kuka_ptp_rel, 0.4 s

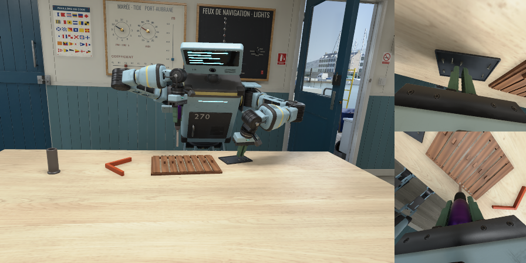R joints 148 51 -94 124 111 -94 13, 407 -209 963, 0 0 -100, 86 -50 0, 34. L joints 117 31 -90 98 106 -91 -101, 446 108 799, -37 -8 -93, 20 -98 0, 8. Torso joints 311. Base. Camera 1620 -242 1194, -97 11 -23, 10 99 4

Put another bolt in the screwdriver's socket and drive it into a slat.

R: GRIP(0.0)
L: PTP_REL {A1 -1.98, A2 0.17, A3 -0.74, A4 1.23, A5 -1.92, A6 1.87, A7 1.16}
L: GRIP(9.0)
